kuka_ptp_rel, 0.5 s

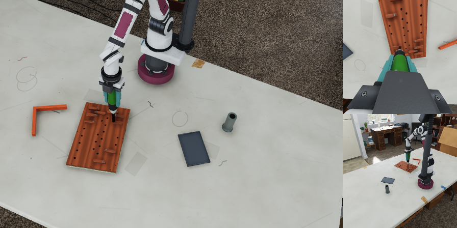R joints 6 18 112 -16 59 -22, 354 -38 166, 0 0 -100, 1 -100 0, 34. Camera 1062 356 1255, -56 -13 -82, -37 92 11

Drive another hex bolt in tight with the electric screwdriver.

PTP_REL {A1 -0.01, A2 0.18, A3 0.03, A4 0.07, A5 -0.25, A6 0.09}
GRIP(0.5)
